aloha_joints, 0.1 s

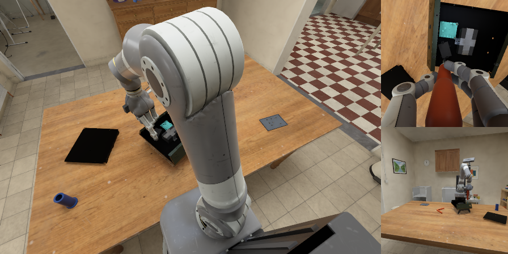R joints -29 13 -17 110 -14 67 144, 520 116 213, 1 0 -100, -88 -47 -1, 18, tips 0 -22 175, 30 7 178, 0 19 177, -30 94 176. Torso joints 672. Base. Camera 8 125 774, 56 -26 -79, -42 -91 0
[-0.503, 0.219, -0.289, 1.929, -0.246, 1.171, 2.519, 0.12, 0.000, -0.022, 0.175, 0.030, 0.007, 0.178, 0.000, 0.019, 0.177, -0.030, 0.094, 0.176, 0.672, 0.000, 0.000, 0.000]

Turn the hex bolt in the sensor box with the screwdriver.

[-0.492, 0.216, -0.279, 1.929, -0.249, 1.173, 2.432, 0.02, 0.000, 0.002, 0.165, 0.030, -0.005, 0.172, 0.000, -0.006, 0.166, -0.030, 0.094, 0.176, 0.672, 0.000, 0.000, 0.000]
